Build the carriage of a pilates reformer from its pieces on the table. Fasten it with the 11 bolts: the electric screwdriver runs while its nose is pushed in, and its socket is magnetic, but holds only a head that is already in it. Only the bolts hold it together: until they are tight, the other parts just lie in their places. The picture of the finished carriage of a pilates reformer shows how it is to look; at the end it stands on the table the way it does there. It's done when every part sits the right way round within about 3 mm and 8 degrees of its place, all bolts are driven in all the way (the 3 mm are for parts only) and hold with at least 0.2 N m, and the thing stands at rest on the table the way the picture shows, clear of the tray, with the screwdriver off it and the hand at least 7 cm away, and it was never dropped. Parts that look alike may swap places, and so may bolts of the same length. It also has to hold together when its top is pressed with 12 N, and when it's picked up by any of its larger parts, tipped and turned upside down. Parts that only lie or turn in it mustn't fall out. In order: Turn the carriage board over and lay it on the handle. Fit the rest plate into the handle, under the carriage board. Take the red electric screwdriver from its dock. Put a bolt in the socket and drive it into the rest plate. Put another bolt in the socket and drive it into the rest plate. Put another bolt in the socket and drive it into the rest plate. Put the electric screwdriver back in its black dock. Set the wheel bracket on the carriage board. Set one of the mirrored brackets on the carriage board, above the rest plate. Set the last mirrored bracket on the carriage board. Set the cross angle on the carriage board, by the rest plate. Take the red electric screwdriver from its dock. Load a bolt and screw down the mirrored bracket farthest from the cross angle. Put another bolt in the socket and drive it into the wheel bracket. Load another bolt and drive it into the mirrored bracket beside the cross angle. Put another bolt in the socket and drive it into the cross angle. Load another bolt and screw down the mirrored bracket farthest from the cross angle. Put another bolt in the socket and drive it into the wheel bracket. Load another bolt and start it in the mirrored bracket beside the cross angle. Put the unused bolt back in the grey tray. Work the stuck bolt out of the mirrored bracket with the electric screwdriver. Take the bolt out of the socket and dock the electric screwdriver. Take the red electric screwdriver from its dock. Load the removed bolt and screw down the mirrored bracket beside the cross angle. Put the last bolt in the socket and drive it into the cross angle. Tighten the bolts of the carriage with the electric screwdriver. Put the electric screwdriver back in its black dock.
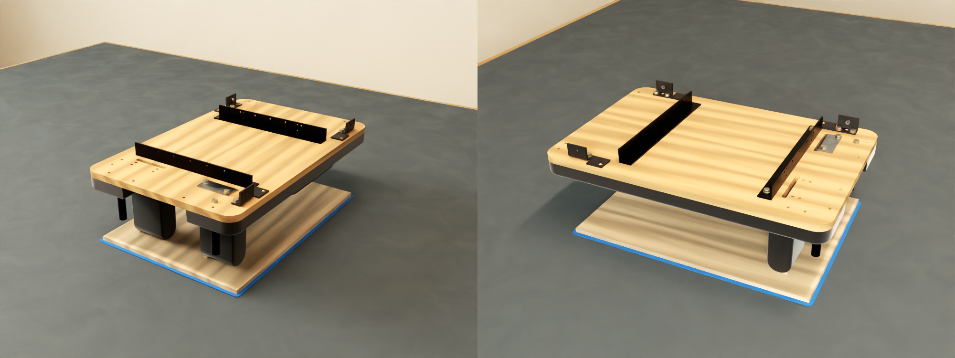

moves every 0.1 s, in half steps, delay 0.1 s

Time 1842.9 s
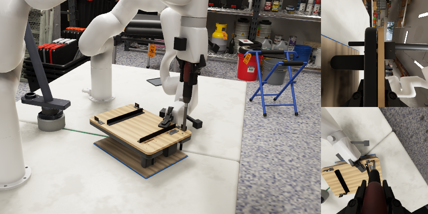C524 R525584495499600491556493417033e427519462 L508632500461501408499400499024e490538587

hold
hold
R502500501501494498500
R499500502503482499500
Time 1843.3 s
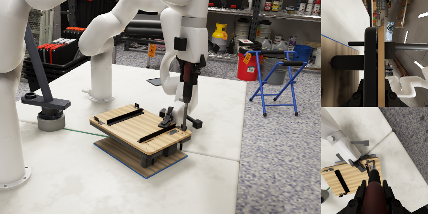C524 R525584496499600491559493419033e427519462 L508632500461501408500400499024e490538587

R498500499503470499500
R495500501501464498500
R495498501501464498500
R496498502502464501500
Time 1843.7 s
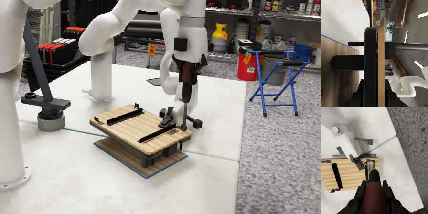C524 R524584495501600491577493437033e425518461 L508632500461501408500400499024e490538587

R497498498502466501500
R495498501501466498500
R495500501501464498500
R495498501500464500500
